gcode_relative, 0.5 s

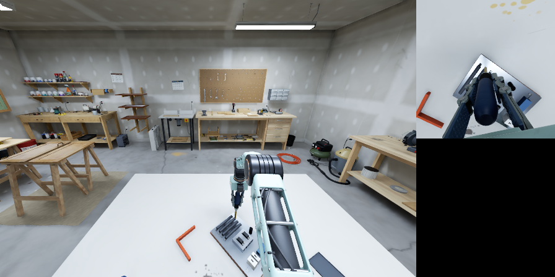R 661 -42 163, 1 0 -100, 0 -100 0, 29. Base. Camera 13 135 851, 93 0 -37, 0 -100 0

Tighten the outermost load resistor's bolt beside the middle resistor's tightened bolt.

G91 G1 X0.1 Y-0.3 Z-9.4 A0.0 B0.0 C0.0 S15.2
